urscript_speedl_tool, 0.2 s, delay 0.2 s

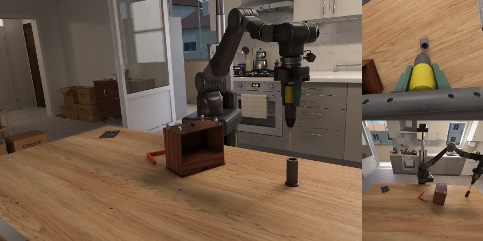R 358 204 1022, 0 100 0, 50 0 -87, 38. Base. Camera 503, -2 23 97, 100 7 0

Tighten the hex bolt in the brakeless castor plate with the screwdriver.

speedl(in_tool([-0.069, -0.185, -0.114, 0.00, 0.01, 0.54]), a=5)
rq_move(191)
set_base([0.000, 0.000, 0.00])
